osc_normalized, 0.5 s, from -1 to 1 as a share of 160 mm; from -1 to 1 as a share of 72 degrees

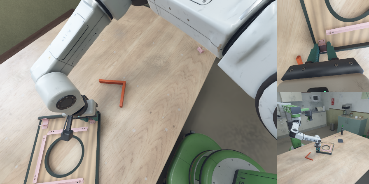R 709 135 40, 0 0 -100, 78 62 0, 28. Base. Head -57 63. Camera 476 142 534, 24 -38 -89, -84 -54 0

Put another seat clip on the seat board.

[0.007, -0.047, 0.370, 0.001, 0.000, -0.037, 0.05, 0.000, 0.000, 0.000, 0.000, 0.000]
